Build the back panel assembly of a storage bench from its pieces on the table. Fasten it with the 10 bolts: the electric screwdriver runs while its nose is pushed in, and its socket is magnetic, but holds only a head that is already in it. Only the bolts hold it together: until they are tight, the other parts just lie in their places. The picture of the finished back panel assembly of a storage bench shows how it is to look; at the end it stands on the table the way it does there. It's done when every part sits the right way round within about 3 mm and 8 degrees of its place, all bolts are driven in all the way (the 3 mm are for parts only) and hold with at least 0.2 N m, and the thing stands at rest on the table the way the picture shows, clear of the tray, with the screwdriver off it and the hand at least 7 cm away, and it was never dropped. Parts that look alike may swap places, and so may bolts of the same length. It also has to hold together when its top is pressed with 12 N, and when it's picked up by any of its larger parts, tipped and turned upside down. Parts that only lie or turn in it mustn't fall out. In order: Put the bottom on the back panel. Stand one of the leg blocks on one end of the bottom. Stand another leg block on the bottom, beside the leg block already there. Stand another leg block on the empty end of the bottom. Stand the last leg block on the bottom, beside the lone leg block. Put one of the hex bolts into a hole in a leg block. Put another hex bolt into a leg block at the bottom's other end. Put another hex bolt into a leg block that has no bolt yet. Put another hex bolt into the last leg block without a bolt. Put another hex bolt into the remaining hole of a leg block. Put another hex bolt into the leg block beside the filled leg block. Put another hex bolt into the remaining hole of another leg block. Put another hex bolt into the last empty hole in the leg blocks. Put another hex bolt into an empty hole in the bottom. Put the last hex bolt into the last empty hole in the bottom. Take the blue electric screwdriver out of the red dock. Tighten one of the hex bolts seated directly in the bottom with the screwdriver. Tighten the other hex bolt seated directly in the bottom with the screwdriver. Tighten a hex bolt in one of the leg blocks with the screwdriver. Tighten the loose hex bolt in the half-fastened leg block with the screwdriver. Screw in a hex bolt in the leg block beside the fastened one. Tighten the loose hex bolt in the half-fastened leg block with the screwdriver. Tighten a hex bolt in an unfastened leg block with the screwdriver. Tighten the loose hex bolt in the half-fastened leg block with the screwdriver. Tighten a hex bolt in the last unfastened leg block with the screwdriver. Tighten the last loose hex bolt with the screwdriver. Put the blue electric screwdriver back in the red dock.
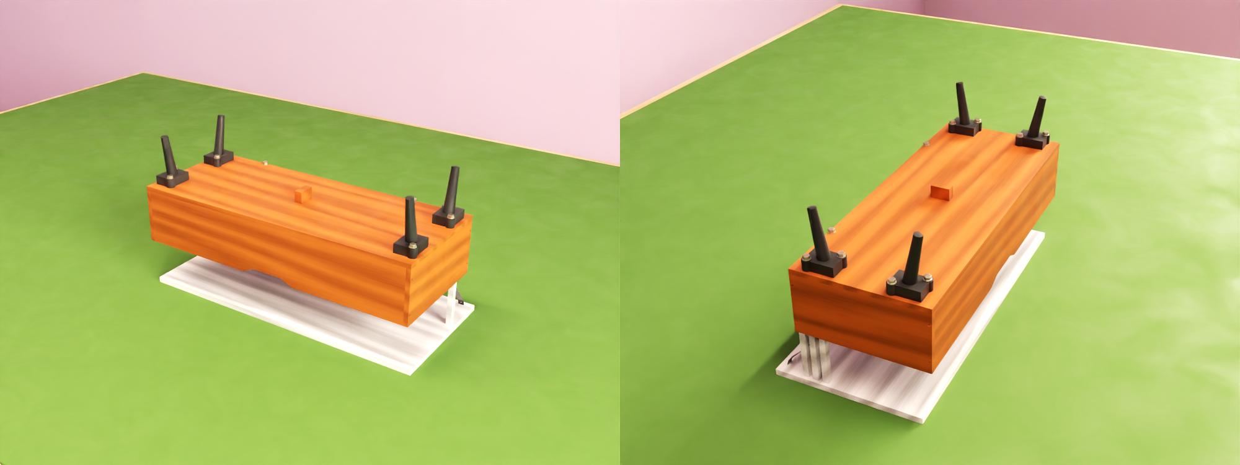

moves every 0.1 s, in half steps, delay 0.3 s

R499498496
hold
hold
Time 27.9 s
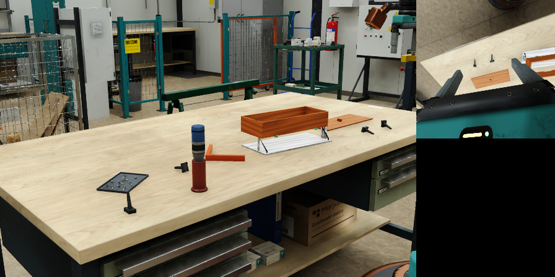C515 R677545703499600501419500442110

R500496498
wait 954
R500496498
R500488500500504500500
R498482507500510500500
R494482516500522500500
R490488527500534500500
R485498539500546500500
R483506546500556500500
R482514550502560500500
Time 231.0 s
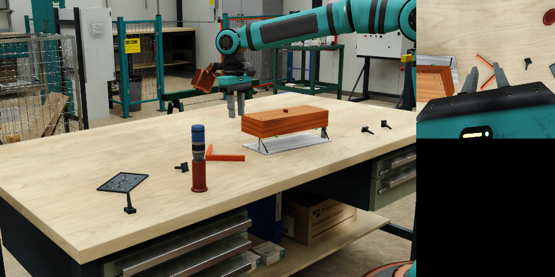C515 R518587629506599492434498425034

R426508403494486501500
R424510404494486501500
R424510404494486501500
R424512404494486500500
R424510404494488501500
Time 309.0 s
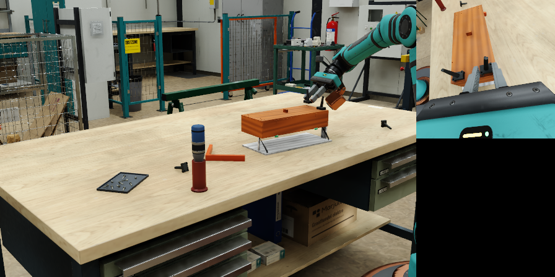C515 R595592719432561459448498585029

hold
R500502498
hold
hold
R500500498
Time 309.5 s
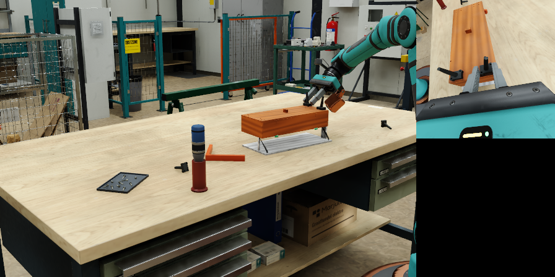C515 R595594719433561458447500585029

hold
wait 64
R500498498500500500514
R500498498500500500513
hold
hold
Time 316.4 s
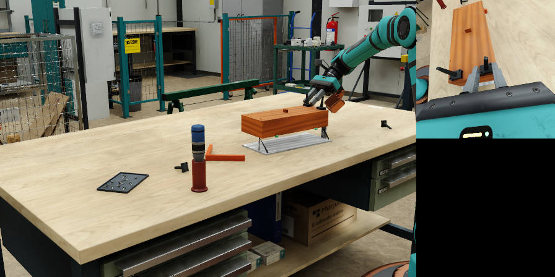C515 R595595719433561458447499585029

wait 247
R504490499
R509482502
R514470507502500501500
R519462512504500501500
R523462517514500505500
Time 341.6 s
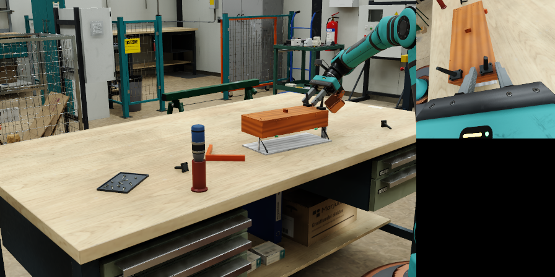C515 R595594719433561458447500585042

R528470522525498508500
R534482528540496512500
R540494535551494514500
R547500540559492512500
R550506541562490509500
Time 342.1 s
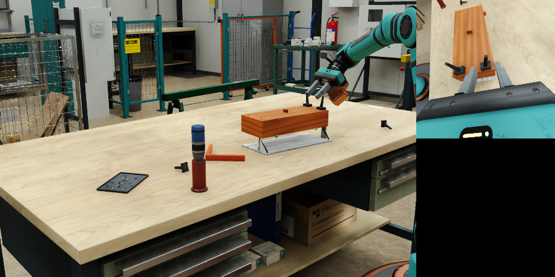C515 R601587723431562464447489584042

R553510540566490506500
R555514540566490502493
R561514538567490497500
R565516537566490492500
R569516534565490488500
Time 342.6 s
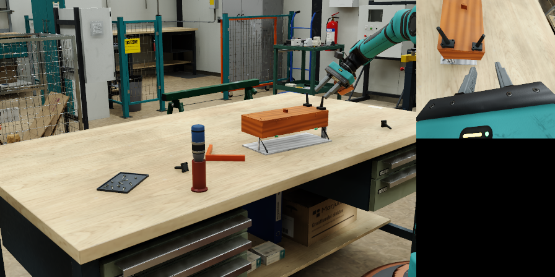C515 R612588733427568490443449565041

R572518533564490484500
R578520530561490480500
R581520527560488475500
R584520522559488471500
R588518521557488465500
